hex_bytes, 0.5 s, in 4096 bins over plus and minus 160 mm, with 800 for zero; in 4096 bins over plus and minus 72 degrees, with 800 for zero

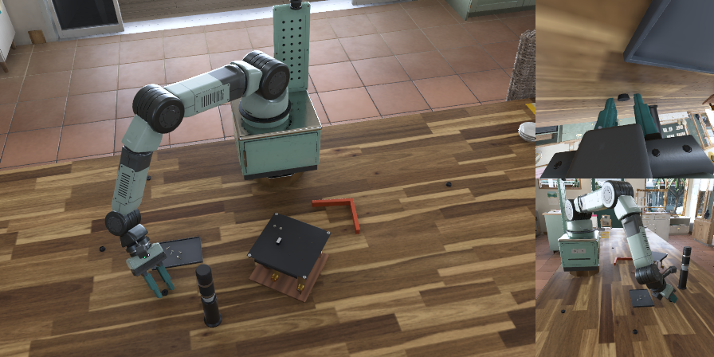R -321 1193 791, 46 71 -54, 76 0 65, 29. Camera 1213, -2 70 71, 100 3 0

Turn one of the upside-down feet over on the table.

800800800800800800C80
